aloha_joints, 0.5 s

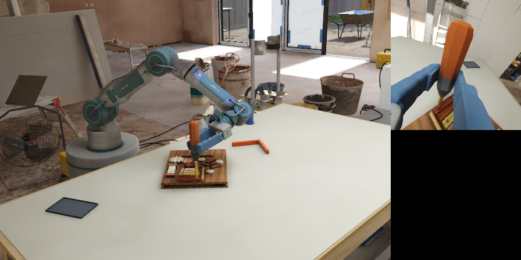R joints -23 50 77 -62 102 -47, 625 22 159, -6 -97 -25, -100 6 1, 33. Torso joints 16. Base. Camera 1688 -879 713, -71 62 -34, 67 74 -5
[-0.407, 0.869, 1.338, -1.089, 1.774, -0.828, 0.37, 0.016, 0.000, 0.000, 0.000]

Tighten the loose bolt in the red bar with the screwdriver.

[-0.404, 0.877, 1.329, -1.081, 1.774, -0.827, 0.22, 0.016, 0.000, 0.000, 0.000]
